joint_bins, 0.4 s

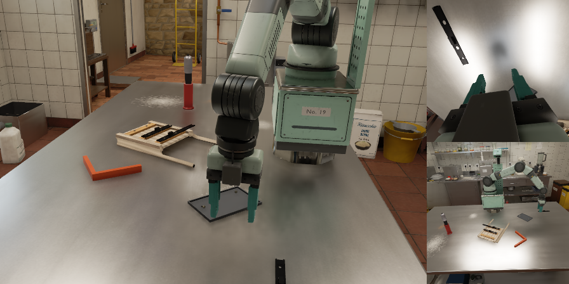R joints -71 62 0 76 1 42 -14, 190 521 82, 0 -1 -100, 100 -10 0, 60. Camera 167 1158 469, 9 -93 -36, -99 -11 3

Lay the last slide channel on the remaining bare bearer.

104 160 130 68 126 157 143 162
